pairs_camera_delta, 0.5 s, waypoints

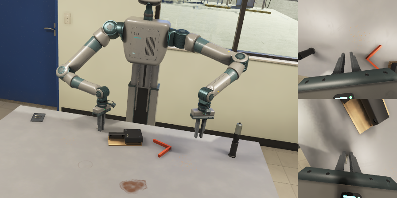R -316 196 2054, -9 92 39, -53 28 -80, 17. L 289 213 1817, -10 92 39, -96 1 -27, 21. Camera 1020, 10 -92 -39

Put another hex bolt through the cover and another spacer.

R: position x=+2 y=-9 z=-4 grip=-17 | L: position x=+0 y=+0 z=+0
